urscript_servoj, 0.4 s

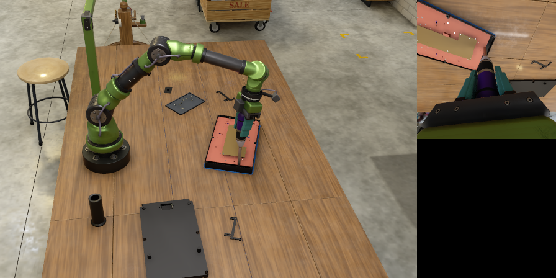R joints 9 37 -3 68 -35 102 122, 467 -109 938, -18 -5 -98, 26 -97 0, 39. Camera 143 -1389 1902, 13 78 -61, 99 -14 3
servoj([0.1569, 0.6530, -0.0594, 1.1816, -0.6052, 1.7842, 2.1261])
rq_move(149)

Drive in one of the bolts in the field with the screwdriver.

servoj([0.1573, 0.6510, -0.0582, 1.1940, -0.5953, 1.7617, 2.1382])
rq_move(253)
